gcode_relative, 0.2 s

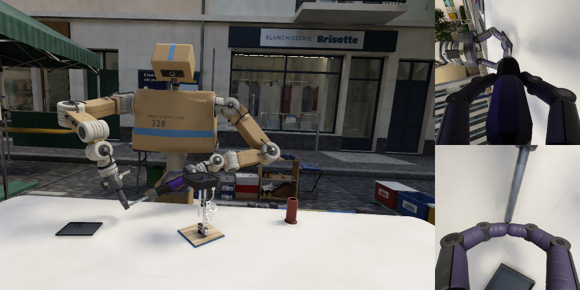R 389 -96 45, -15 32 -93, 81 59 7, 0, tips 0 -7 129, 0 6 129. L 320 34 109, 47 -81 -36, -15 32 -93, 27, tips 0 24 146, 0 -20 145. Base. Camera 1155 258 409, -99 -3 -14, -4 100 4

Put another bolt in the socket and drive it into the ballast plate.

T1 G91 G1 X-1.9 Y0.4 Z0.3 A-0.7 B1.6 C-4.9 S0.1
T2 G91 G1 X0.0 Y0.0 Z0.0 A0.0 B0.0 C0.0 S12.3
